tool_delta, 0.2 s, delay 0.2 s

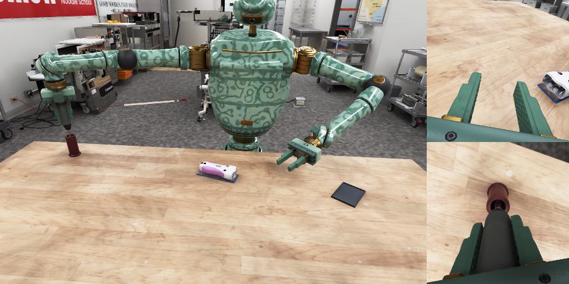R -596 396 983, 0 100 0, 90 0 43, 32. L 255 474 767, -79 24 -56, -58 0 82, 40. Base. Camera 1326, 0 45 89, 100 -1 0

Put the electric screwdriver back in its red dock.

R500499527501500500490 L500500500500500500500 B500500500
